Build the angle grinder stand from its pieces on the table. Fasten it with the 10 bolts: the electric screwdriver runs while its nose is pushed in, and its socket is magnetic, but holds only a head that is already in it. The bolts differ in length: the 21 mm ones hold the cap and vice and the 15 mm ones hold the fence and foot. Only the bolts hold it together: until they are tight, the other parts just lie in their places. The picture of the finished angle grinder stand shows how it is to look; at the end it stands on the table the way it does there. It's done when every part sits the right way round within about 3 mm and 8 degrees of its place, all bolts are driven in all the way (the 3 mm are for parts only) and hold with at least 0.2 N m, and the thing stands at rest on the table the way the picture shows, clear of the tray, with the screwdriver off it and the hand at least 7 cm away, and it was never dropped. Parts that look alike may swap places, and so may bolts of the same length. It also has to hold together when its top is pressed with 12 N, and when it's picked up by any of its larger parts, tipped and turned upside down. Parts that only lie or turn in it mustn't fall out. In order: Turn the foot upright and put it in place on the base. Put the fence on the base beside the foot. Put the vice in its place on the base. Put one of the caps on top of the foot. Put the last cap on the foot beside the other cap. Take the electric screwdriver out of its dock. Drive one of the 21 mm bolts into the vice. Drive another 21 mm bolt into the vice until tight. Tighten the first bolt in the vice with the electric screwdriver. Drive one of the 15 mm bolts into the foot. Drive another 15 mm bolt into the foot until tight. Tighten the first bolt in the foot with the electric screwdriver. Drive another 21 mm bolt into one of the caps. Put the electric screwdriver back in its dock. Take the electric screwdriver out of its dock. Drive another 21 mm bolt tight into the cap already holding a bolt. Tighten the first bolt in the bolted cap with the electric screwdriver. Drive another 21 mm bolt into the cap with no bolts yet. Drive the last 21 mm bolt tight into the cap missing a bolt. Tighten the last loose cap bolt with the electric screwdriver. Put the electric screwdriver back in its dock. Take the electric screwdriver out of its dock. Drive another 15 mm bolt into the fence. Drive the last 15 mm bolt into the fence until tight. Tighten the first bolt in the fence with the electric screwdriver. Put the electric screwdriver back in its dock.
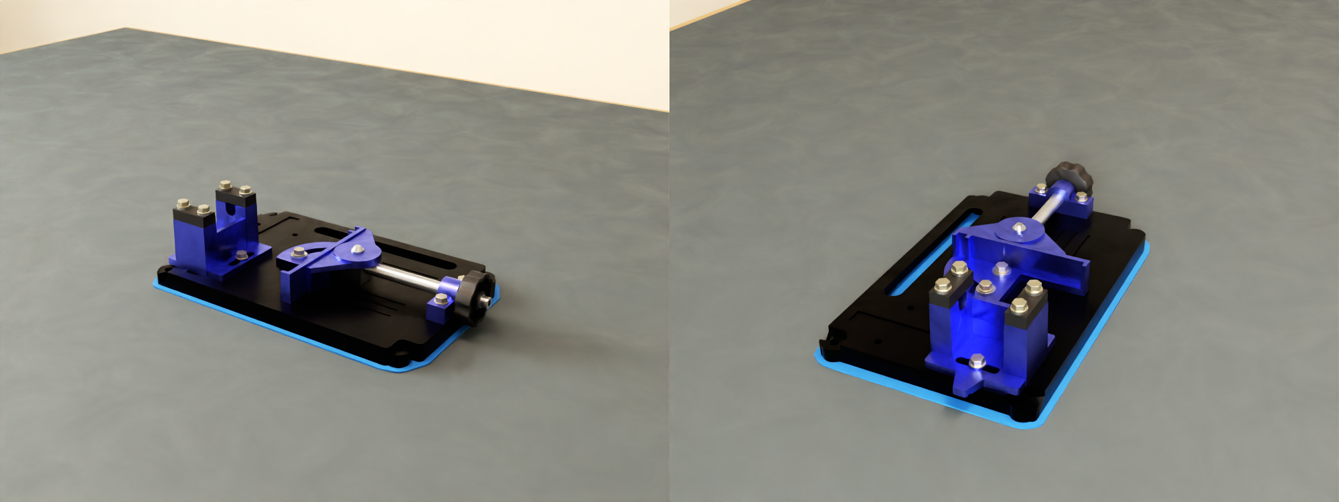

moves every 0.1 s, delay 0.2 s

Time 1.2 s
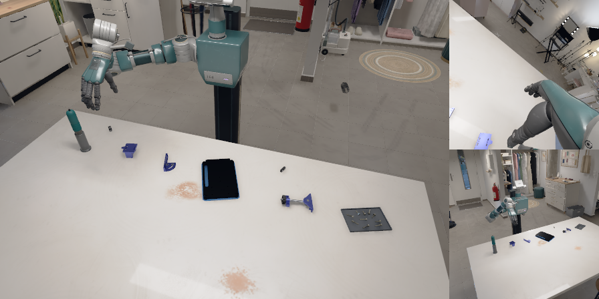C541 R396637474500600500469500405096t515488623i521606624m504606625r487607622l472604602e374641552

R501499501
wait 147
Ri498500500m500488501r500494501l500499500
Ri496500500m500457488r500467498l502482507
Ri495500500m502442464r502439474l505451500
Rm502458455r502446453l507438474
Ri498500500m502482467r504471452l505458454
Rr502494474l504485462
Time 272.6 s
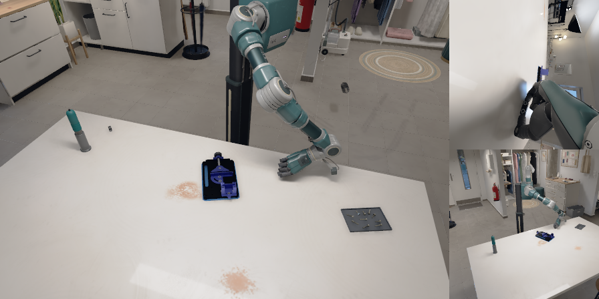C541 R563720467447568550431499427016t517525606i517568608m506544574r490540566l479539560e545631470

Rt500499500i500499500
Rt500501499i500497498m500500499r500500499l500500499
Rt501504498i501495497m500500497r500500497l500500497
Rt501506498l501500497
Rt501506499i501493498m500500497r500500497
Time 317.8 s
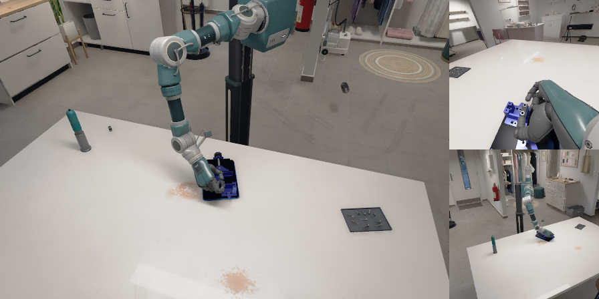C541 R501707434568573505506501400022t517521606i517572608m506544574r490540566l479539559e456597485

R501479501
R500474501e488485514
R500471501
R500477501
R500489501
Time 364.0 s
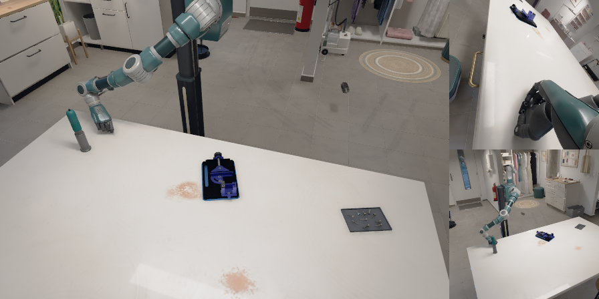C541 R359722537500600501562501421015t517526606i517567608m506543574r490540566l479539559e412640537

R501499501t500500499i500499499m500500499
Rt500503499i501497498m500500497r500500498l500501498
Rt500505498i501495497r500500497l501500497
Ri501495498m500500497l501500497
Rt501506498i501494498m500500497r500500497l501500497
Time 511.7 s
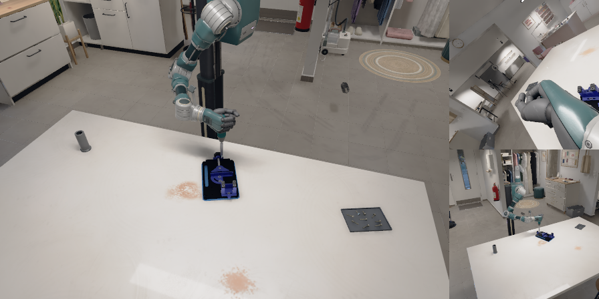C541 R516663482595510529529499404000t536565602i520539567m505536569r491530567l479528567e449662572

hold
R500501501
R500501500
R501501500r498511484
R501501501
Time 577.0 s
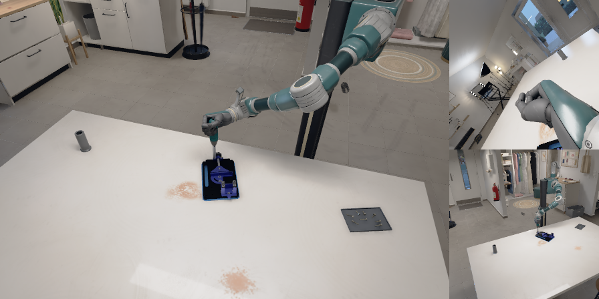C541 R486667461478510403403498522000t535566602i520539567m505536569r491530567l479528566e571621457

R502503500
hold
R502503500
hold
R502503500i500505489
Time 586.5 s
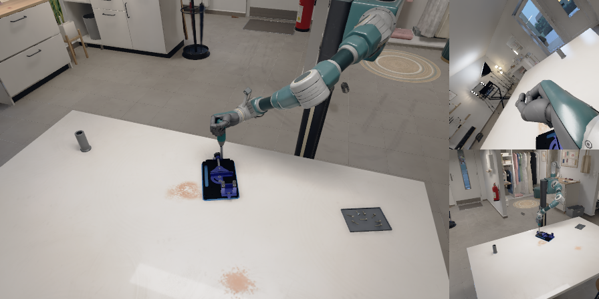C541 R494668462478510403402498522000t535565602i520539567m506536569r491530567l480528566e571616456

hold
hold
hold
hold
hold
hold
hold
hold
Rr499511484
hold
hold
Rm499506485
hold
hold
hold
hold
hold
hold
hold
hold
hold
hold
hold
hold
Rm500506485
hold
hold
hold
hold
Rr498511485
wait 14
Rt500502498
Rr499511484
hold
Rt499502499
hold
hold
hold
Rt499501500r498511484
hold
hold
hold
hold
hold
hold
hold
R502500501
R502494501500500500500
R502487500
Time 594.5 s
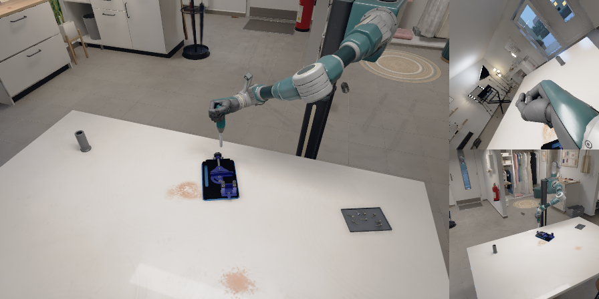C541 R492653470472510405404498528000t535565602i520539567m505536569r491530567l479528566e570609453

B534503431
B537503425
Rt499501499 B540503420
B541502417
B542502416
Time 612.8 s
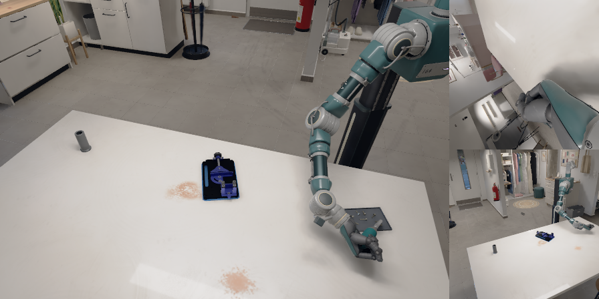C541 R619693358580465451504585448000t535565602i520539566m505536569r491530567l480528566e595662473

R498500504
R499500502
R500501501
R501502502
R501502502t499502499
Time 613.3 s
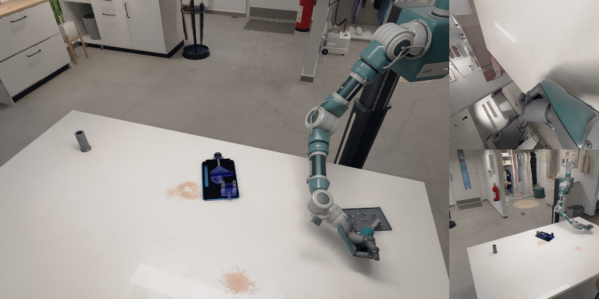C541 R617694359580466451504585448000t535565602i520539566m505536569r491530567l480528566e595662473

hold
R500500501
R500500500m500506485
R501501500
R501501501
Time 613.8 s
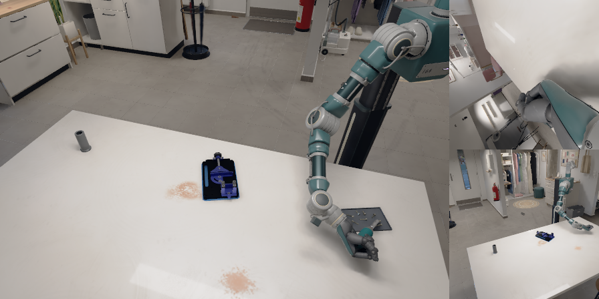C541 R617695359580465451504585448000t535565602i520539566m505536569r491530567l480528566e595662473

R501501502l497512481
R501501501
R502501501
R502501501l498513481
R501501502
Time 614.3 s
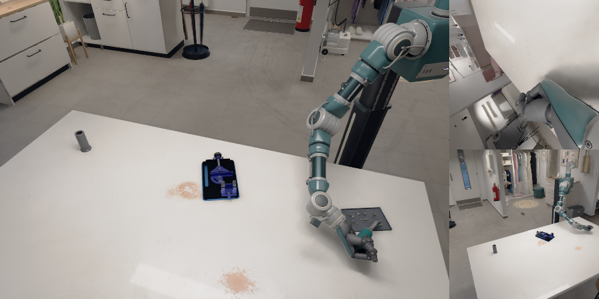C541 R617696359580465451504585448000t535565602i520539566m505536569r491530567l479528566e596663472

R500501502
R501498501l498513481
R501497501t499501498
hold
hold
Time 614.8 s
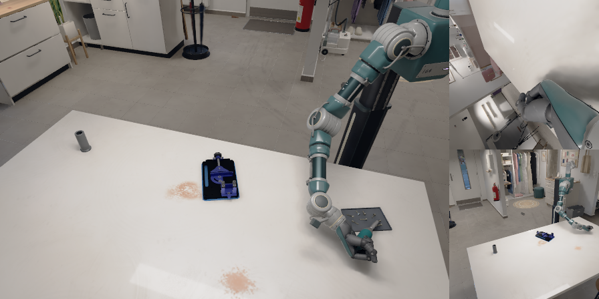C541 R617697359580466450505585448000t535565602i520539566m506536569r491530567l480528566e596663473

Rr498511484
Rt499501500
hold
hold
Rl499513481
hold
hold
Rt499501500l498513481
hold
Ri499505490
hold
hold
Rt499502499
hold
hold
hold
hold
Rr499511484
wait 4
R504496500i500505490m500506486
R508493500
R508494500
R504498502
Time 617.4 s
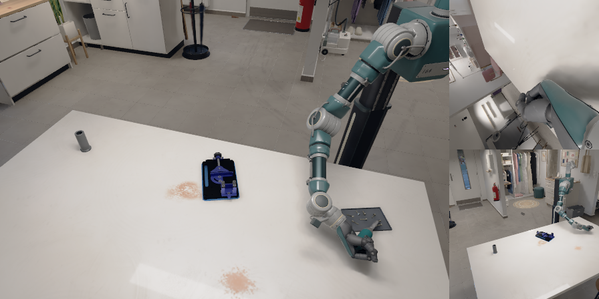C541 R618696359580465451504585448000t535565602i520539566m506536569r491530567l480528566e596663473

R502500503
R501501504
R501501504
R501501504
R501500503
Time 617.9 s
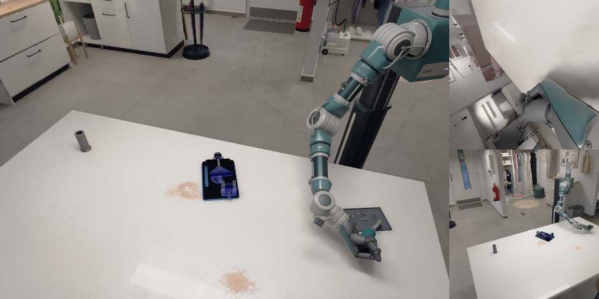C541 R619696359580466451504585448000t535565602i520539566m506536569r491530567l480528566e596663474

R501499503
R501499503
R502499504
R503498505t500502499
R504498505
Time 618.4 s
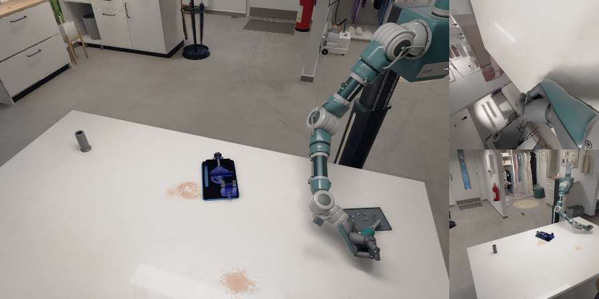C541 R620696361580466451504585448000t535565602i520539566m506536569r491530567l480528566e596663475

R503498504
hold
Rl497512482
R501499501
hold
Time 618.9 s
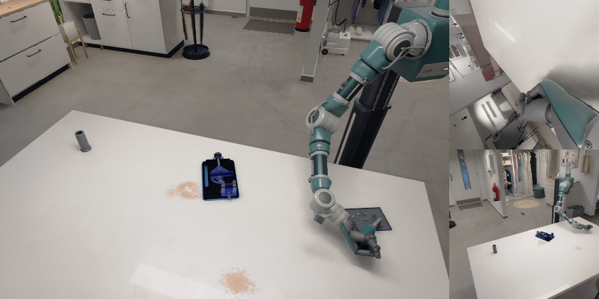C541 R620696362580466451504585448000t535565602i520539566m506536569r491530567l479528566e596664477

Rl498513482
Rt499502499
hold
Rm499506485l498512481
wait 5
Rl499512480
Rt498501498
hold
hold
Rl498512480
Rm500506486
R500499502t499501500
R500499502500501500500
R501499503
R503499503
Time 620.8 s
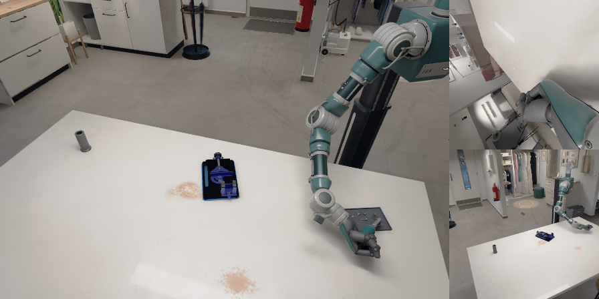C541 R620696362580465451504585448000t534565601i520539566m505536569r491530567l479528566e596664477

R503499503501500501500t500502500
hold
R502498502
R503498503
R505498503
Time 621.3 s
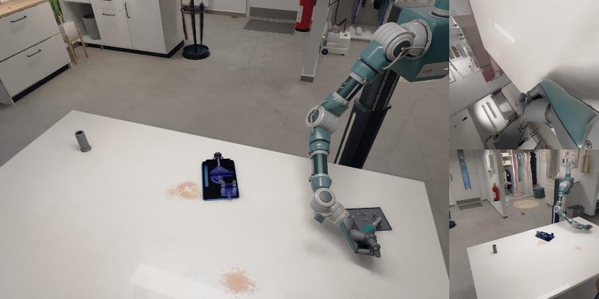C541 R621696363579466450504585448000t535565602i520539566m505536569r491530567l479528566e596664478

R506499504
R507499504
R506499506t499502498
R503499507
R501499508
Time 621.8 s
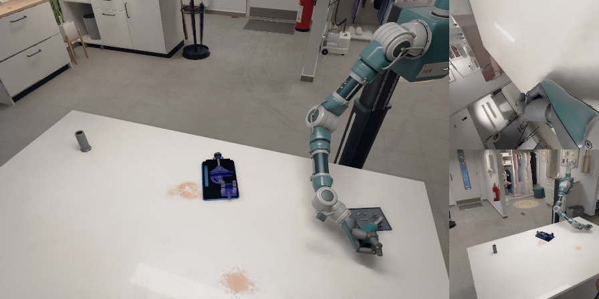C541 R623696364579466450504585448000t535565602i520539566m505536569r491530567l479528566e597664480

R500498508i499505490
R501499507t499501499
hold
hold
hold
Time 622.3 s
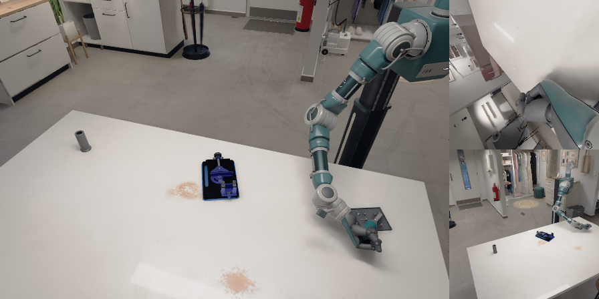C541 R623696367579466450504585448000t535565601i520539566m505536569r491530567l479528566e596664483

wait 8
R500498501
R499497500
R498495499m500506485
R498493498i500505490
R497490498t499501500
R495490495
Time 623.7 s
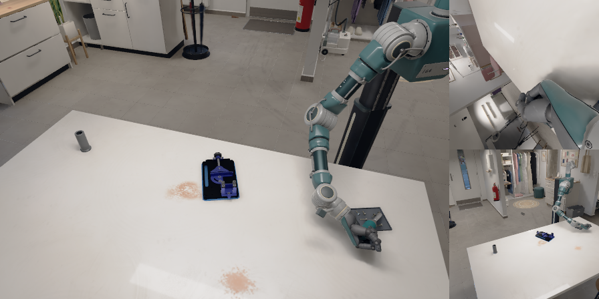C541 R623696367579466450504585448000t535565601i520539566m505536569r491530567l479528566e596664483

R492491492l499513481
R491493491
R491495492
R494497496
hold
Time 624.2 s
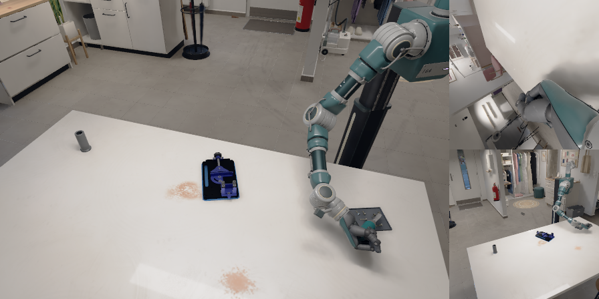C541 R619692363579466450504585447000t535565602i520539566m506536569r491530567l480528566e594662479

hold
R501499501t499502499
hold
hold
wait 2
Rl498512481
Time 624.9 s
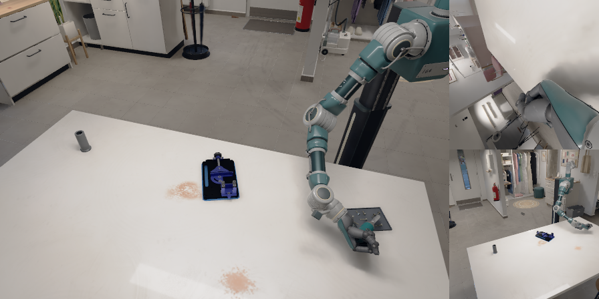C541 R618692362579466450504585447000t535565602i520539566m505536569r491530567l479528566e594662478

hold
Rt499502498
hold
hold
hold
Rt499501499
hold
hold
hold
Rt499501500
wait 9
Rl499513480
hold
hold
hold
hold
hold
Rt500502499
Rl498512481
hold
hold
hold
hold
Rt499502499
hold
hold
hold
hold
Rm500506486
hold
Rt499501499
hold
hold
hold
hold
hold
hold
Ri499505490
Rl499513480
hold
hold
hold
hold
hold
Rl498512480
hold
hold
Rm499506485
hold
hold
hold
Ri500505490
hold
Rt498501500
hold
Rl499513481
Rm500506486
R501495501t499502499
R502490501
R504485500502500504500
R507483499504499509500
R509482497505499514500
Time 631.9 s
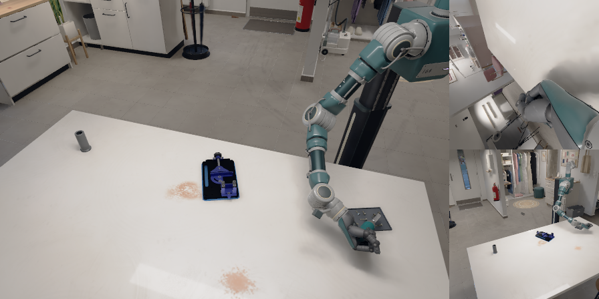C541 R618689362580467450502585448000t534565602i520539566m505536569r491530567l480528566e592661479

R511485497506498517500e466469494
R512487496506498519500
R511490497507498519500l498512481
R510492497507499519500t500502498e469456478
R509493498507499519500
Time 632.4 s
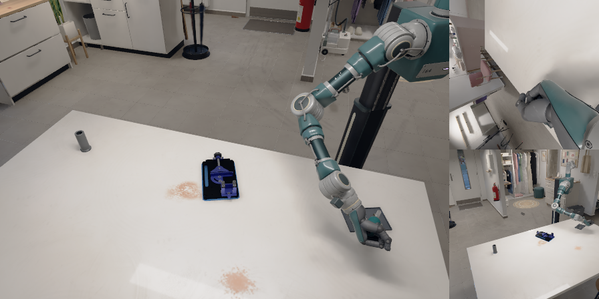C541 R624683360587495450479587455000t534565602i520539566m505536569r491530567l480528566e576646476

R509495499507499519500
R509498499507499519500
R508501498507499519500
R508502498507499520500m500506485
R508504498507499520500
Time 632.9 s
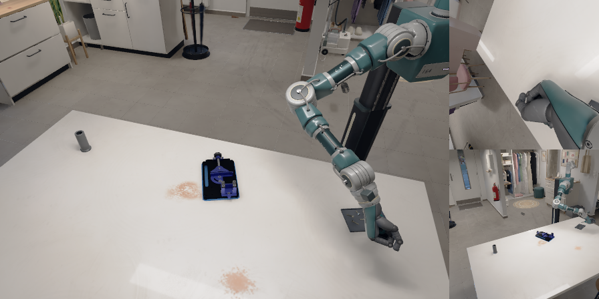C541 R628684358584528453453580462000t535566601i520539566m505536569r491530567l479528566e570633466

R508505498507499519500
R507508499507499519500
R506509499507499519500
R506511500507499519500
R506511500507499520500
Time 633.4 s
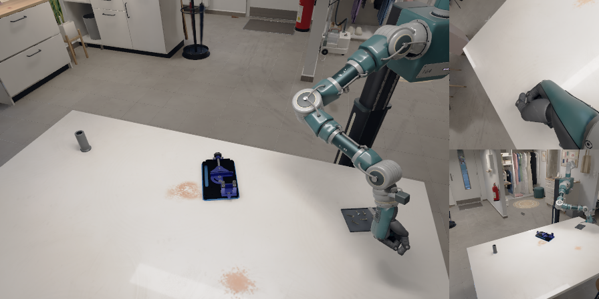C541 R631689357570558459429564469000t535566601i520539566m505536569r491530567l479528566e575636457

R506513500507499520500l499513481
R505515499507499519500
R504518500507499519500t499501500
R504519500507498519500
R504520501507499520500
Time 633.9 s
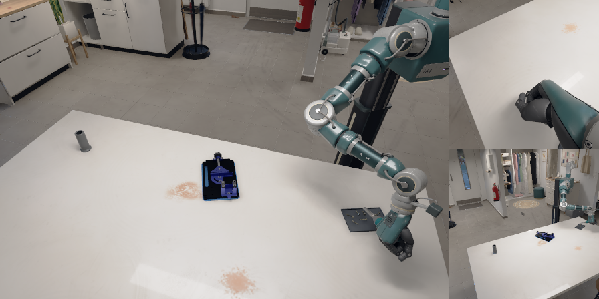C541 R632697357548582468413540473000t535565601i520539566m505536569r491530567l480528566e585642448

R503521502507499520500e524507482
R504521503506499517500
R503521502505499513500
R503520501503500508500l498512481
R501517500502500504500t499502499
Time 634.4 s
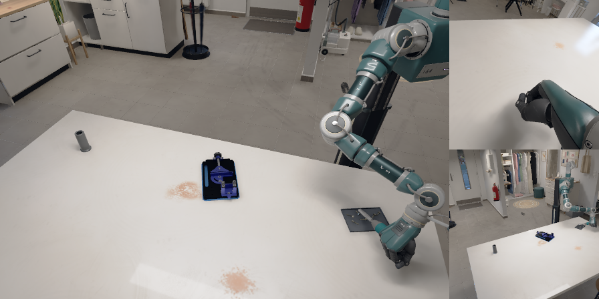C541 R632709357522595477405516474000t535565602i520539566m505536569r491530567l480528566e596646440

R501510501
Rr498511484
R501499502m500506486
hold
Rt499502498
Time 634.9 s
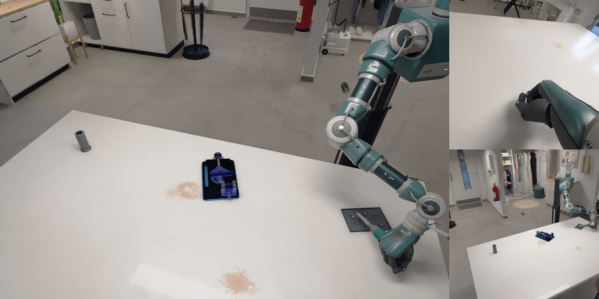C541 R633714357519596479404513474000t535565602i520539566m505536569r491530567l479528566e599648440

hold
hold
Rt499501499
hold
hold
hold
hold
Rl499513481
hold
Rr499511484
hold
Rt499501500
hold
hold
hold
Rl498512481
hold
hold
hold
hold
hold
Rt499502499
hold
Rl498513481
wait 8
Ri499505491
hold
R500500501t499502498l499513481
R499502502501502500500
R499503502
R500503502
R501502501
R501501501m499506486l498513481
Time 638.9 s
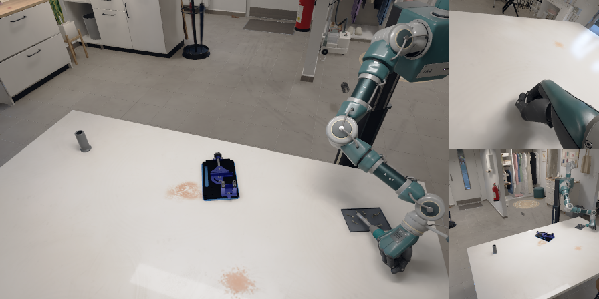C541 R632716357519596478404514475000t534566601i520539566m506536569r491530567l480528566e600648440

R500500501t500501500
R500500501
R500501501
hold
R500500502
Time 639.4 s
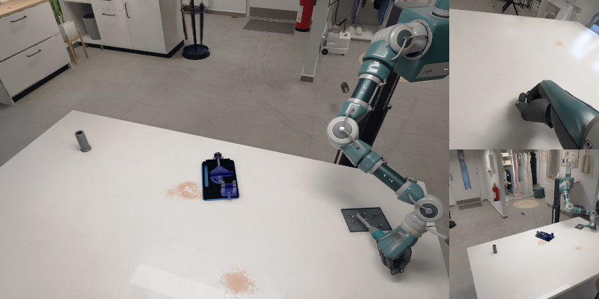C541 R632717357519596478404514475000t535565602i520539566m505536569r491530567l479528566e601649440

R501500502
R501501501
R501501501
R501501501m500506485
R501498501r498511485
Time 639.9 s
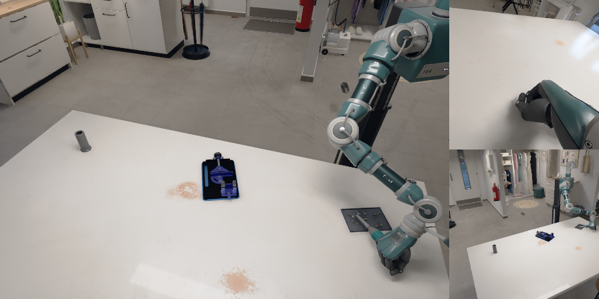C541 R632719357519596479404513475000t535565602i520539567m505536569r491530567l479528566e601649440

Rt499501499
Ri500505490
hold
hold
hold
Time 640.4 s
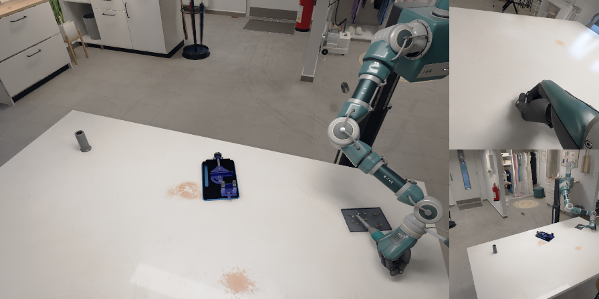C541 R632719357519596479404513475000t535565602i520539566m505536569r491530567l479528566e601649440

hold
Rr499511485
hold
hold
Rm500506486
Rt499502499
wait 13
R502497501t499501499
R504496502l498513482
R506496502
R506498503
R507498502t499501500
R506498503
R504498503
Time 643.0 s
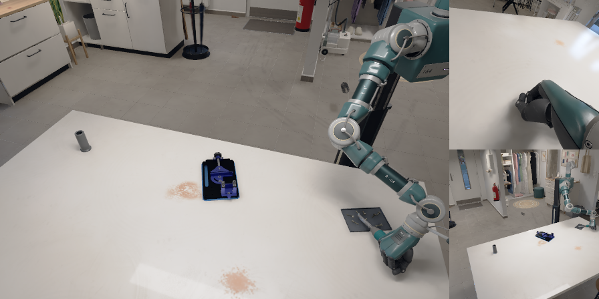C541 R635718358519596478404513475000t535565601i520539566m505536569r491530567l479528566e602650440

R501499505
R500499505
R498499504
R498499503
R497498503
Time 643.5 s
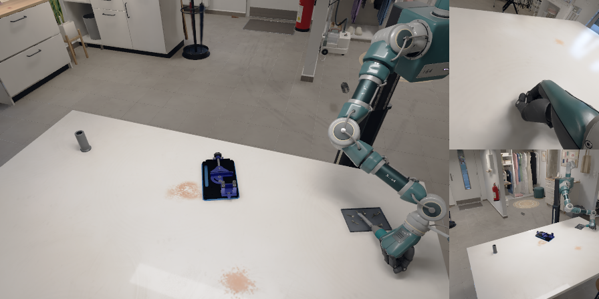C541 R635718359519596478404513475000t535565602i520539566m505536569r491530567l479528566e602650441

R498498503l498512481
R498498503t499502499
R500498504
hold
R501498503
